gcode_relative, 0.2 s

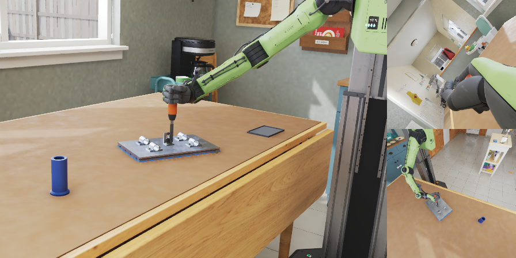R 478 -494 198, 63 77 1, 77 -63 8, 0, tips 35 65 102, 21 40 66, 5 38 66, -9 35 60. Base. Camera 1672 338 466, -81 -53 -25, -56 83 5

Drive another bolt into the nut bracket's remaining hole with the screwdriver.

G91 G1 X0.0 Y0.9 Z-2.7 A0.3 B-0.3 C-0.5 S0.0
M100 (index) -1.2 0.9 0.0
